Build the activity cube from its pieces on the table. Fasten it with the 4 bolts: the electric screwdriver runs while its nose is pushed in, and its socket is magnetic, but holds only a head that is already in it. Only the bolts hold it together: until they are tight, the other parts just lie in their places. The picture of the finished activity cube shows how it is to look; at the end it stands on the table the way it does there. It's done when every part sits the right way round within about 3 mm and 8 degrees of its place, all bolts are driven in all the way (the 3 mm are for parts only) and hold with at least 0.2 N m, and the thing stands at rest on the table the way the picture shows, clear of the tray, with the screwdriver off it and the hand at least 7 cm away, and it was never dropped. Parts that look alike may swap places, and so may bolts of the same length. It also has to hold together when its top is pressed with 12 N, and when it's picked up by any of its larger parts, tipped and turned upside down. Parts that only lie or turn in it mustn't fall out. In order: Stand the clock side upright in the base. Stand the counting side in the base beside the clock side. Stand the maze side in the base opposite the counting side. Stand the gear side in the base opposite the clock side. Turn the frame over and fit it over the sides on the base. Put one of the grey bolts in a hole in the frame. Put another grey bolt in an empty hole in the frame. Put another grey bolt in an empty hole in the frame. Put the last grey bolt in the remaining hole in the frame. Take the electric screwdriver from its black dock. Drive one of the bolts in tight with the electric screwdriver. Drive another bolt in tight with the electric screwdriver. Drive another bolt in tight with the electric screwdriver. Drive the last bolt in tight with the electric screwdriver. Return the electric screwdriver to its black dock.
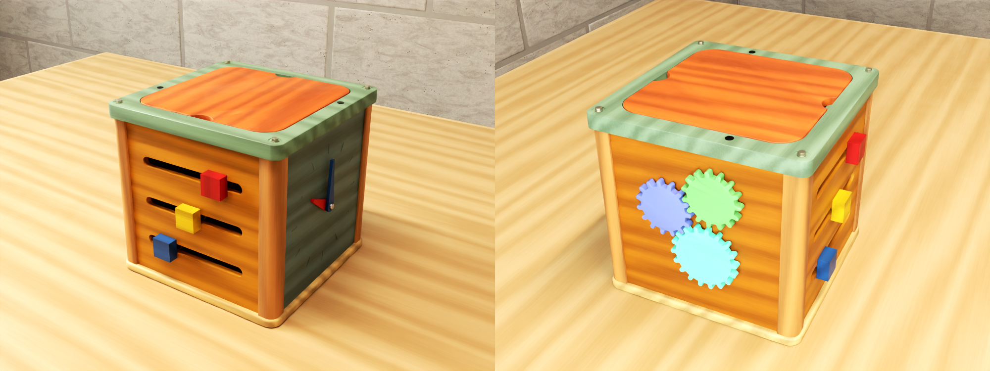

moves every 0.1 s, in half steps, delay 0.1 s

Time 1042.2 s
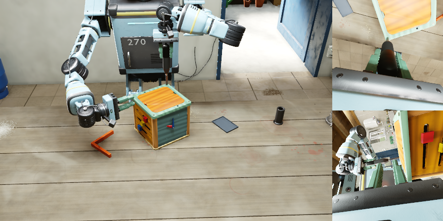C535 R458702563584499555501600501024e386687604 L493677614500600499400500498034e567645605

L500490502e506472506
L502482500e508460510
L512472498e518454518
L526468497e531456529
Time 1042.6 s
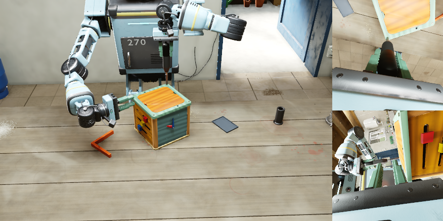C535 R458702562584499555501600501024e386687604 L494675614500600499400500498034e568639607

L546472495e549468537
L566484492
L584494490
L594498488
